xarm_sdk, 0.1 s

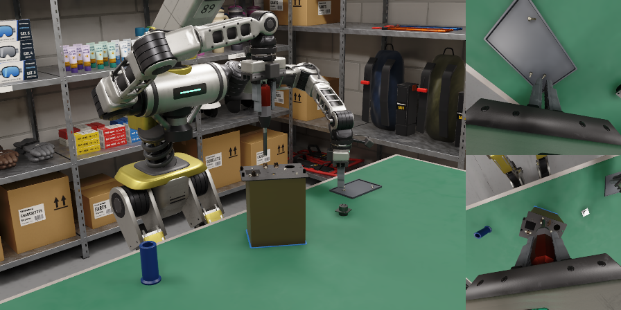R 380 37 1111, 0 0 -100, 8 100 0, 33. L 347 404 790, 0 0 -100, 57 -82 0, 7. Base. Camera 1397 -947 1420, -73 62 -30, 66 75 -4
right.set_servo_cartesian([380.5, 36.7, 1110.7, -179.9, 0.0, 175.2])
right.set_gripper_position(253)
left.set_servo_cartesian([346.7, 403.9, 789.9, -179.9, -0.1, 35.0])
left.set_gripper_position(56)
base.move(0.0, 0.0, 0.0)

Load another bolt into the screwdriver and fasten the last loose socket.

right.set_servo_cartesian([380.3, 36.6, 1111.8, -179.9, 0.1, 175.2])
right.set_gripper_position(176)
left.set_servo_cartesian([346.4, 403.6, 789.7, -179.9, -0.1, 35.0])
left.set_gripper_position(66)
base.move(-0.1, 0.0, 0.0)
